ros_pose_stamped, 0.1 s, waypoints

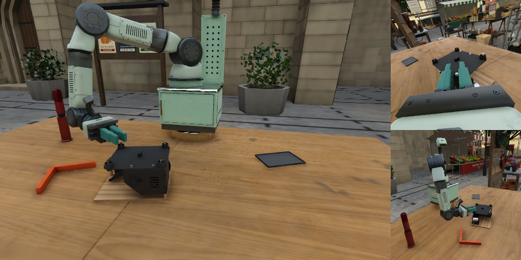R 411 -126 128, 40 91 -13, 91 -40 0, 18. Camera 934 229 353, -92 -21 -32, -22 97 0
pose: {position: {x: 0.4114, y: -0.1261, z: 0.1283}, orientation: {x: -0.630, y: -0.410, z: -0.553, w: 0.359}}
gripper: {position: 0.0182}

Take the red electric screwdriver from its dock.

pose: {position: {x: 0.4094, y: -0.1305, z: 0.1458}, orientation: {x: -0.630, y: -0.412, z: -0.551, w: 0.360}}
gripper: {position: 0.0302}
